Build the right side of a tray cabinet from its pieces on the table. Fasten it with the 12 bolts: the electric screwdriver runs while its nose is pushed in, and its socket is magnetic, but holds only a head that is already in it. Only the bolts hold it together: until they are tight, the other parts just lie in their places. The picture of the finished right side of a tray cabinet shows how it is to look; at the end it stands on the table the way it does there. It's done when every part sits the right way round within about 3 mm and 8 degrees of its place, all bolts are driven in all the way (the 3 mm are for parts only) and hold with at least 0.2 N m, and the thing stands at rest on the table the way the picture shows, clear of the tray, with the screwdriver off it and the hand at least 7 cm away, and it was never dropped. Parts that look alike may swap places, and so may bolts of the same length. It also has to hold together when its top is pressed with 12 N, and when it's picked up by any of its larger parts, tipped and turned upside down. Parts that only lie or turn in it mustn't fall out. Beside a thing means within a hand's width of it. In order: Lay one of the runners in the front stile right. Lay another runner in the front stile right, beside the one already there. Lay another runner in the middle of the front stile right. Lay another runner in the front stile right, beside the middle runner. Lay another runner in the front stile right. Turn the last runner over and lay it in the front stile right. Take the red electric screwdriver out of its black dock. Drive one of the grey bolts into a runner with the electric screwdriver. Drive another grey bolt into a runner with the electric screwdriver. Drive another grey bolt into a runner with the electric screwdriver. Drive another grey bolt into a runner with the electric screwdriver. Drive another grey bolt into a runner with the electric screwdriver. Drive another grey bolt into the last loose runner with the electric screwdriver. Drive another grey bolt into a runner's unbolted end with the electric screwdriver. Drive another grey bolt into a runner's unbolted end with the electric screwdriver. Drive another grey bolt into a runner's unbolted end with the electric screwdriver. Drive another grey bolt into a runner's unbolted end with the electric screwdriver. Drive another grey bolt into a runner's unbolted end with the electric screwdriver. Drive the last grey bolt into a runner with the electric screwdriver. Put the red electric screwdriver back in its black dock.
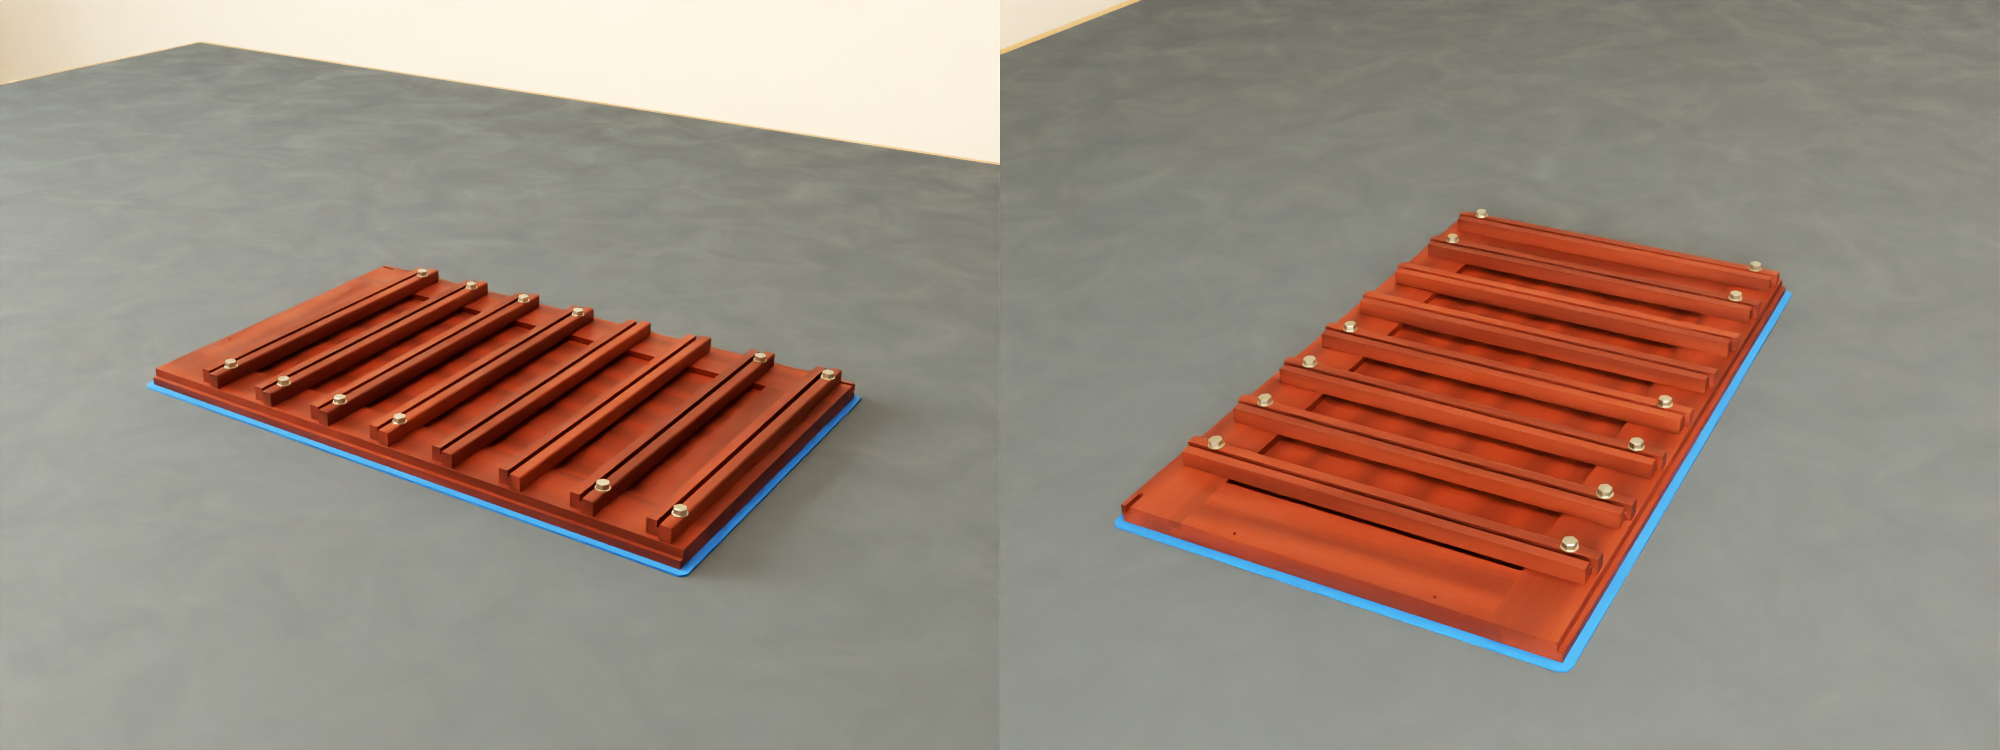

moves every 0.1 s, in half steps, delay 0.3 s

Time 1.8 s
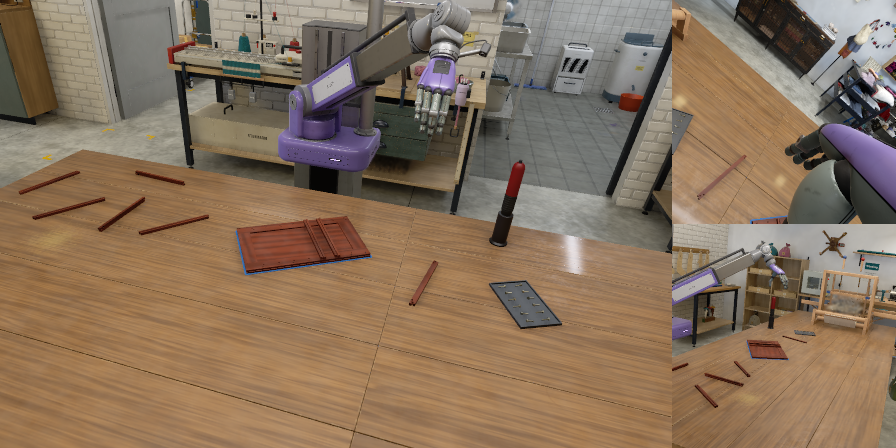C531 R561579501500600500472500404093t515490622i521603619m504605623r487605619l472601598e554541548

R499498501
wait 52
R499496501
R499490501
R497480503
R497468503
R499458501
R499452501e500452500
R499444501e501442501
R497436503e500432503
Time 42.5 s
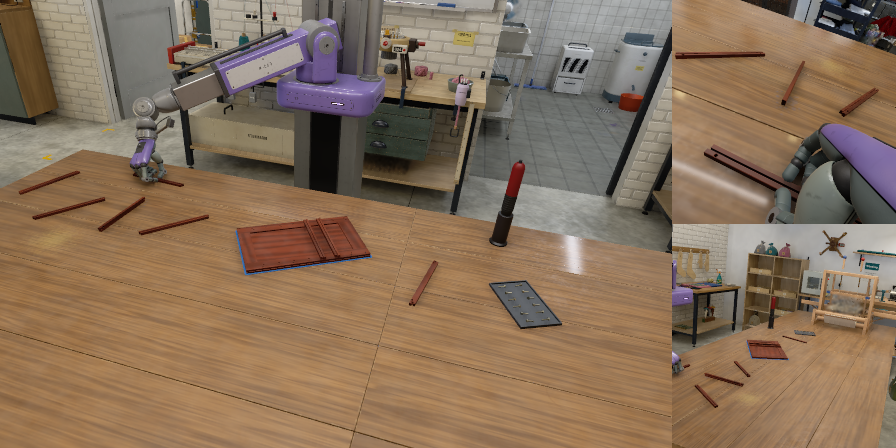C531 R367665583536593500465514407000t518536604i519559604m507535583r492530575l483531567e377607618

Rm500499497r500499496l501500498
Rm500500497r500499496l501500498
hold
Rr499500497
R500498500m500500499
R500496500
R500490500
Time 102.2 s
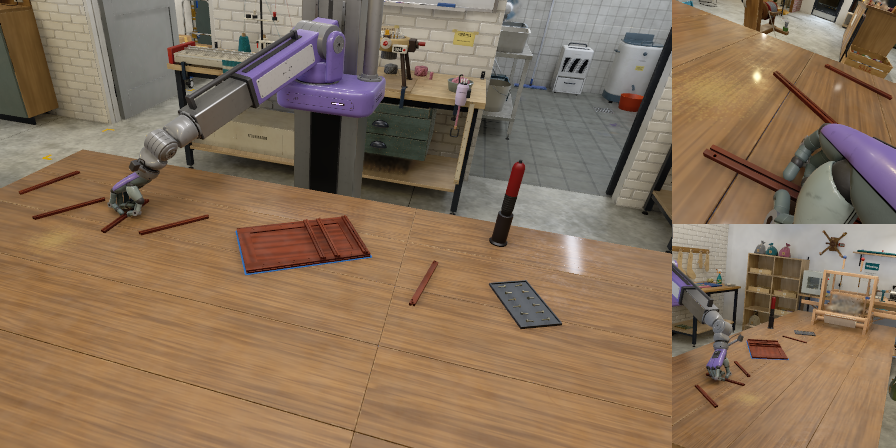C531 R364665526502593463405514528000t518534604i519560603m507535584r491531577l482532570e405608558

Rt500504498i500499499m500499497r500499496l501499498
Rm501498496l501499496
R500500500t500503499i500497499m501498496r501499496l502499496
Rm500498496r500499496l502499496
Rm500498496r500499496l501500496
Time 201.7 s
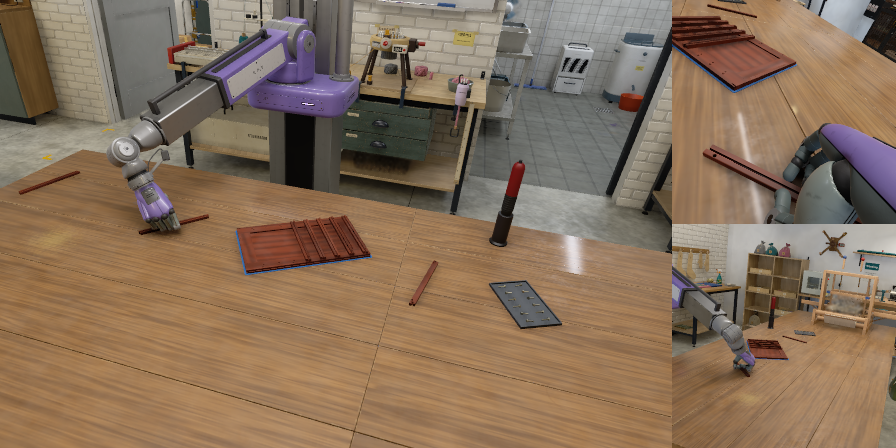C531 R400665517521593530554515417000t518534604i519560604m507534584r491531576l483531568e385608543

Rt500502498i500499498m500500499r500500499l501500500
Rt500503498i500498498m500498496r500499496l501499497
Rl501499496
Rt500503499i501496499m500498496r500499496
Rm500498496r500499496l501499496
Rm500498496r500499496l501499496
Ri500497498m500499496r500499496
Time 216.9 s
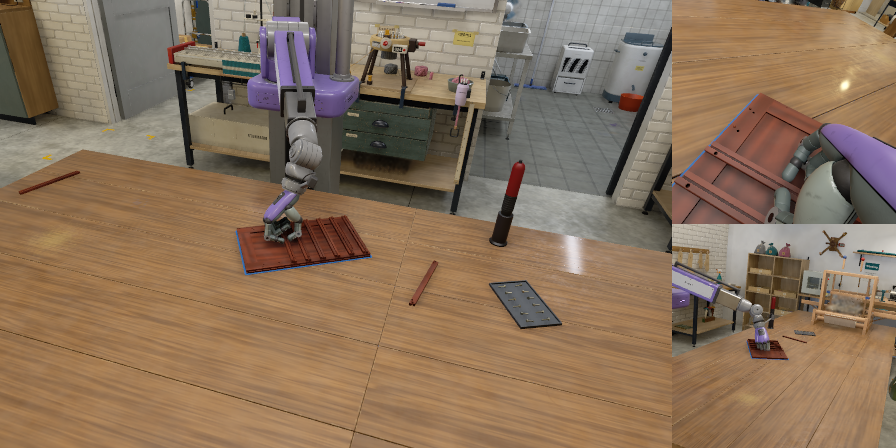C531 R477662498530593478408523469000t518535604i519559604m507533576r492529570l483531562e482602545

Rt500497500i499504500m500502508r499502506l499501507
Rm500502507r499502506l499501506
Ri499500499m500502505r500501503
Rr500501502l500501502
R499496501l500501502
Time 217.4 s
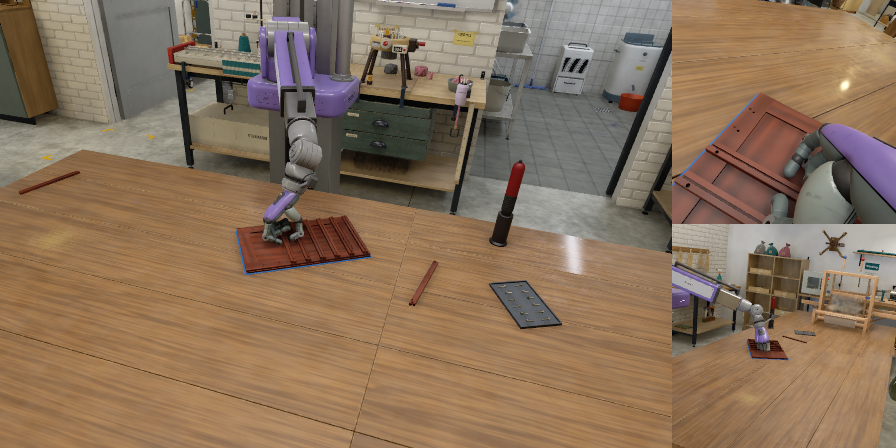C531 R477662498530593478408523469005t518530605i518566605m507535582r492530574l482531567e482602545

R499494501r500500501
R499490501r500500501
R499484501
R497468503499500501500
R496452501499500504500
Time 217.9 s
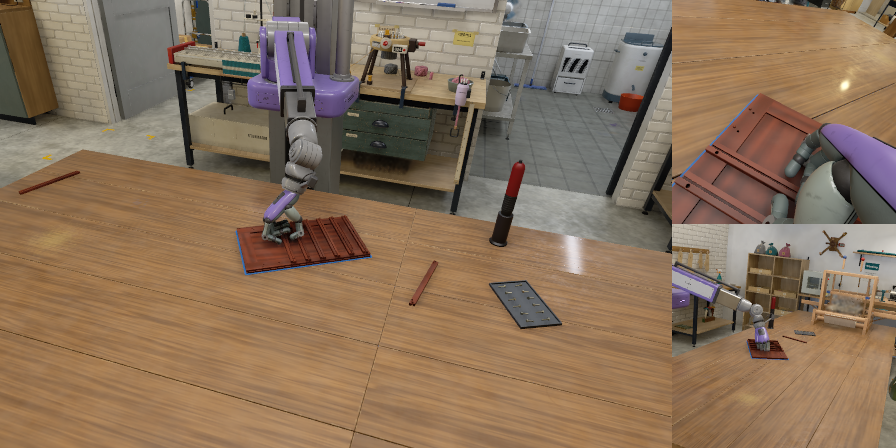C531 R477661498530593478408523469007t518529604i518566605m507536586r491531577l482533570e482602545

R499444501499500504500
R501450501499500504500
R501466501
R499486501499500501500
hold
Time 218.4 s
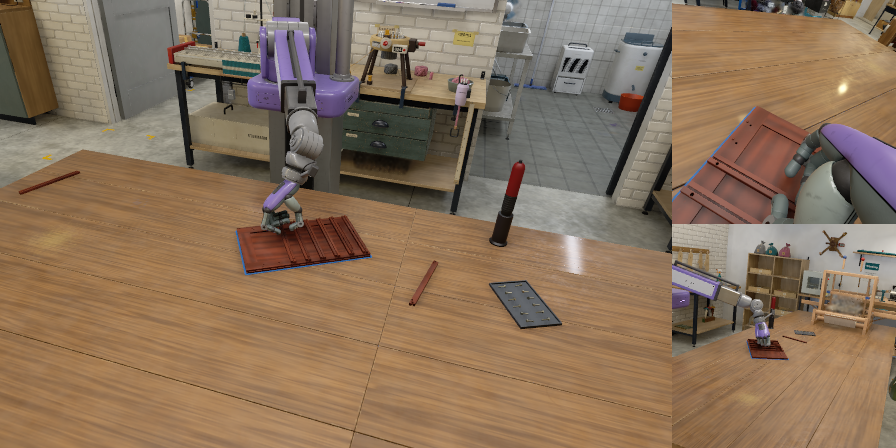C531 R476652498528593477407520469007t518529604i518566605m507536586r491531578l482533571e483593546

hold
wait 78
R494498500
R480498497500502500500
R461496491500506500500
R437494486499510501500
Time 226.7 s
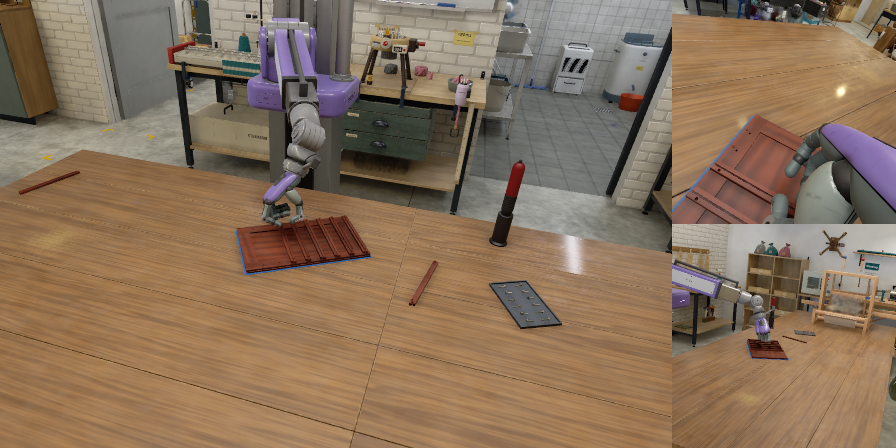C531 R476649498527593476407519469007t518529604i518566605m507536586r491531578l482533571e483592546

R417494483499512501500
R403492483499512501500
R396492484499514501500
R390492487499514501500
R390494492499514501500
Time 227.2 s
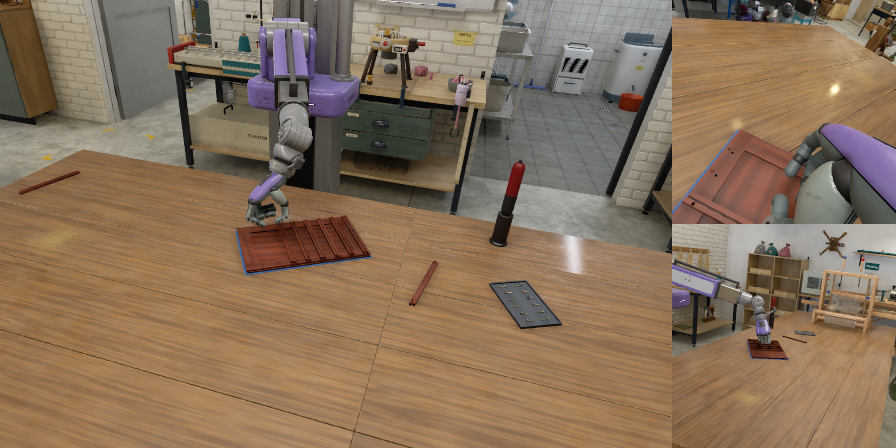C531 R463649495525593474405519475007t518529604i518566605m507536586r491531578l482533571e471592542

R390492495499514501500
R391490497499514501500
R390490501499514501500
R385490505499514501500
R385492508500514503500
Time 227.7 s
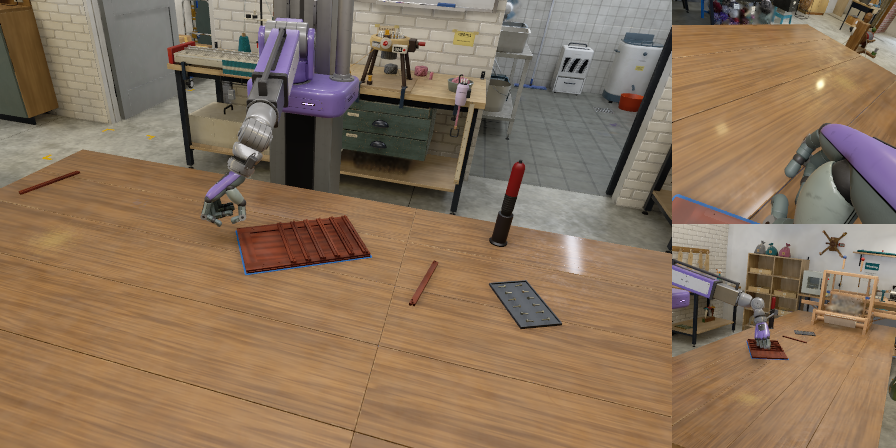C531 R438647492522593471403518485007t518529604i518566605m507536586r491531578l482533571e455591539

R387496509500514503500
R392498515500514503500
R394500522499514501500
R395498526499514501500
R396500528499512501500
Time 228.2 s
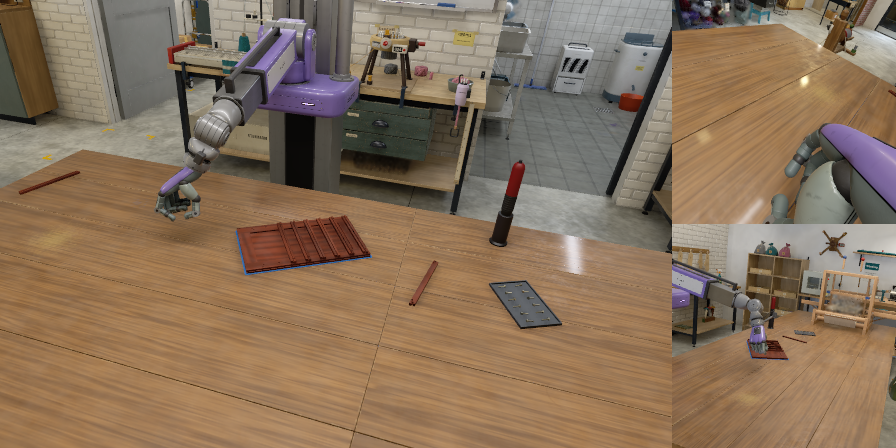C531 R408646493517593468402518497007t518529604i518566605m507536586r491531578l482533571e430590537

R396498533500512503500
R397500538500514503500
R397500541500514503500
R400500543499514501500
R400500546499512501500
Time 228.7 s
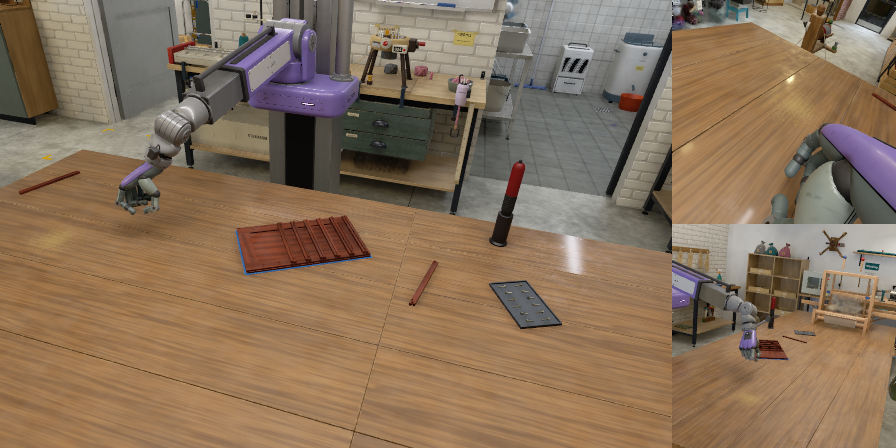C531 R382646500513593466402517508007t518529604i518566605m507536586r491531578l482533571e410590541

R400500546500514503500
R402502548500514503500
R403504552500514503500
R406504558500512503500
R407504559500512503500
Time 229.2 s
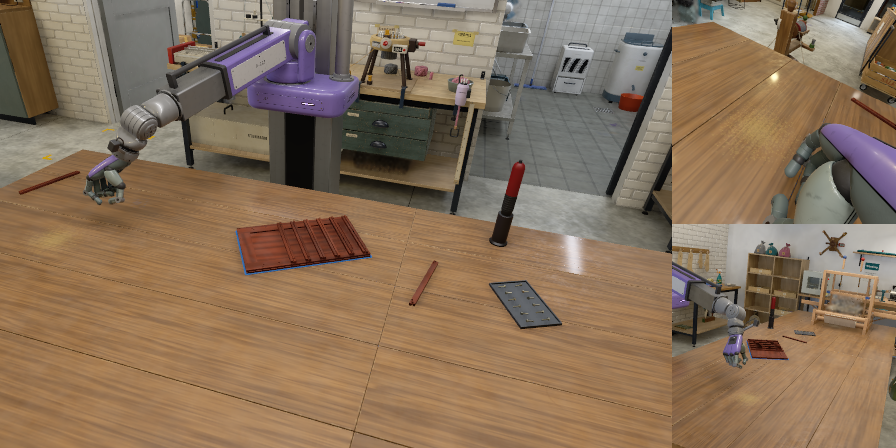C531 R357646510509593465403516519007t518529604i518566605m507536586r491531578l482533571e391591548

R410502559500512503500
R410502562501512501500
R410504565501512501500
R411508566499512501500
R414508569499514501500
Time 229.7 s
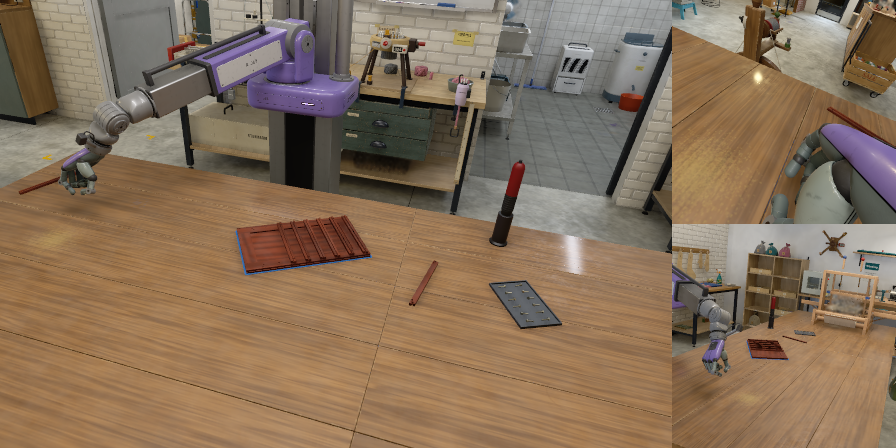C531 R333647524504593464405515529007t518529604i518566605m507536586r491531578l482533571e373593558

R418506571500514503500
R421504576501512501500
R425506581501512501500
R428508581500512503500
R428512581500512503500
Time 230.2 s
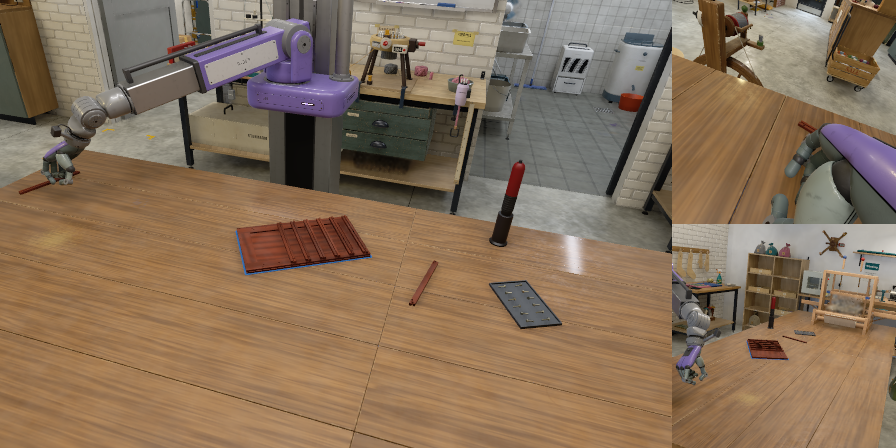C531 R313649539500593463408515537007t518529604i518566605m507536586r491531578l482533571e359594567

R429514582500512503500
R438514577501512501500
R457508556501508501500
R473504535501506501500
hold
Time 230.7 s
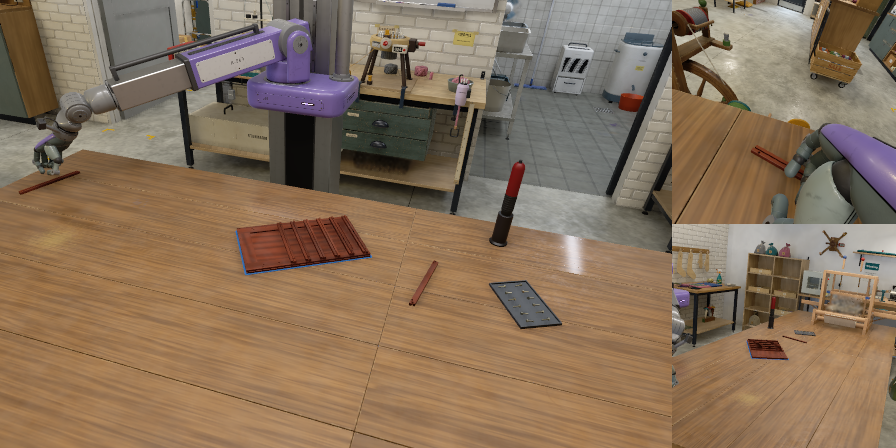C531 R293652562495593463413514547007t518529604i518566605m507536586r491531578l482533571e341598584

hold
R501498499
hold
hold
hold
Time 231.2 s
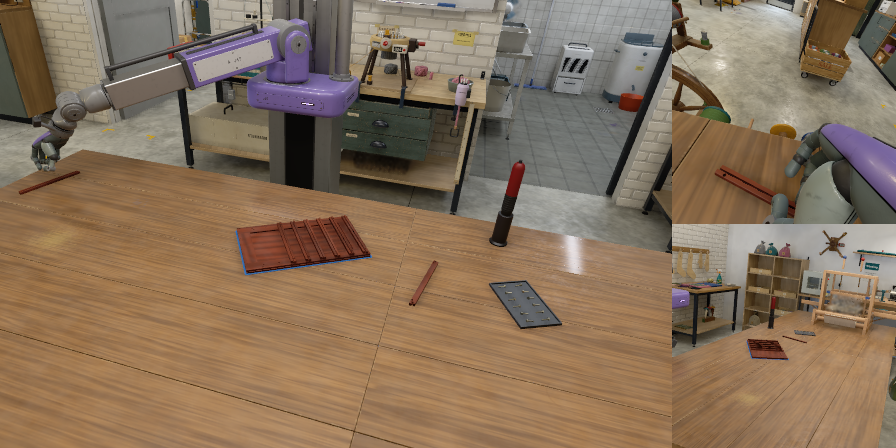C531 R288653568494593464415513550007t518529604i518566605m507536586r491531578l482533571e338598587

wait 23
R500502503
R501510504
R503520509
R503532511499502499500
R503538511
R504538507
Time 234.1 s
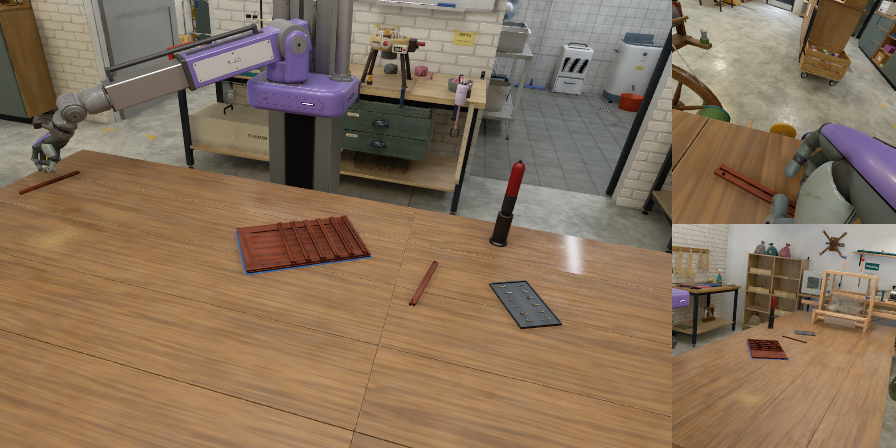C531 R288655568493593464415513550007t518529604i518566605m507536586r491531578l482533571e338599587

R506528503
R504518501
R503510500
R503504500
hold
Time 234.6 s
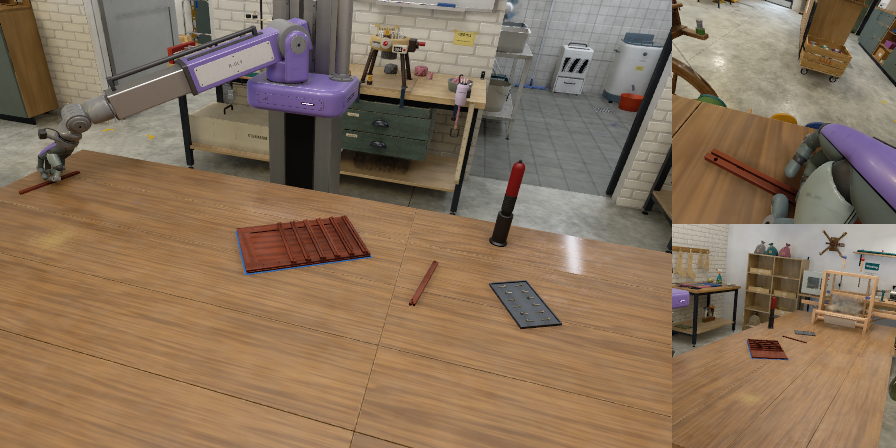C531 R289664570494593464415514551007t518529604i518566605m507536586r491531578l482533571e339607588

hold
Ri500500501
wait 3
Ri500500501
hold
R501502499t499502500i500498500
Ri500499500
R500500500t500504499i500497499m500499498r500499497l501499498
Ri500497499m500498496r500499496l501499496
Rm500498496r500499496
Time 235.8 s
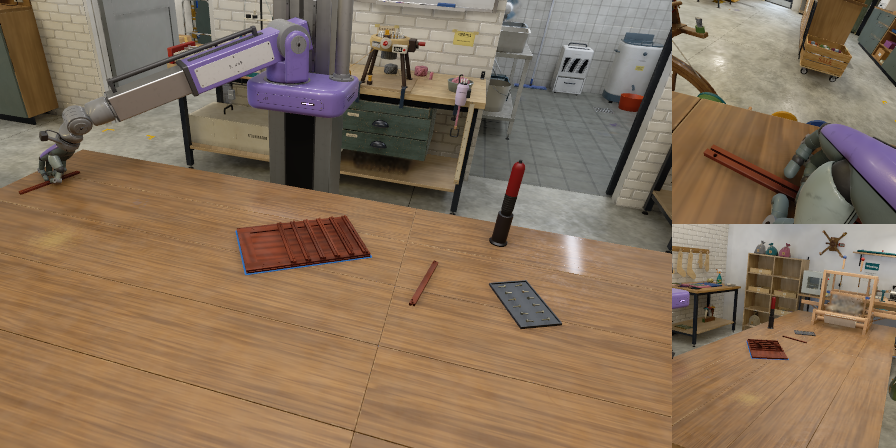C531 R289664570494593464415514551004t517531604i518564605m507536586r491531578l482533571e339608588

Rt500502499i500498499m500498496r500499496l501499496
R503500500t500502499i500498499m500498496r500499496l501499496
Rm500499496r500499496
Rt500500501i500499501m499503506r500501505l499501506
R500498500t500503501i501497500
Rt500504501
